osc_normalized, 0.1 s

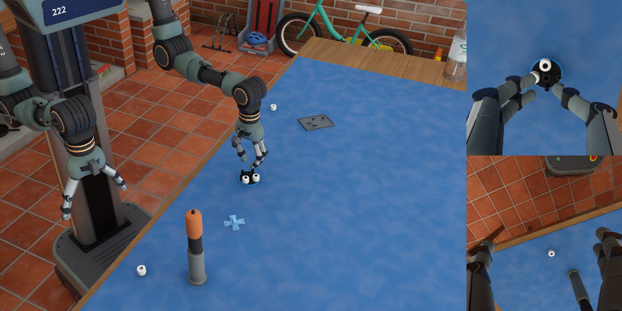R 420 -232 182, 0 1 -100, 0 100 1, 126, tips 0 -75 146, 12 74 147, -12 74 147. L 499 232 81, 2 2 -100, -99 -12 -2, 21, tips 0 19 145, 12 -19 147, -12 -18 147. Base. Camera 1197 -577 924, -54 57 -61, 72 69 1

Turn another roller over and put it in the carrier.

[-0.003, 0.004, 0.002, 0.000, 0.000, 0.000, -1.00, 0.000, 0.000, 0.000, 0.000, 0.000, 0.000, 0.000, 0.000, 0.000, -0.003, 0.004, 0.001, 0.000, 0.000, 0.000, 0.68, 0.000, 0.000, 0.000, 0.000, 0.000, 0.000, 0.000, 0.000, 0.000, 0.000, 0.000, 0.000]
